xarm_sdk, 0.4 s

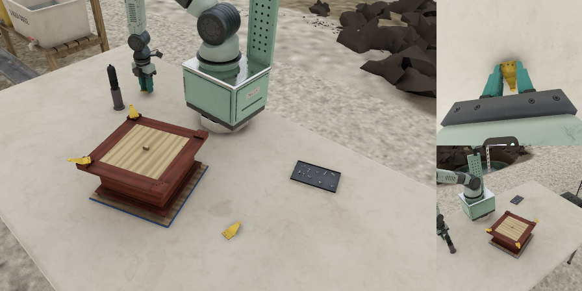R 90 -379 788, -1 1 -100, -16 99 1, 28. Camera 862 762 1583, -56 -52 -64, -68 73 0
arm.set_servo_cartesian([90.1, -378.5, 787.9, 179.5, -0.3, -171.0])
arm.set_gripper_position(256)

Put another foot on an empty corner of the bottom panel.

arm.set_servo_cartesian([104.1, -329.9, 854.7, 170.4, -5.9, -154.2])
arm.set_gripper_position(0)
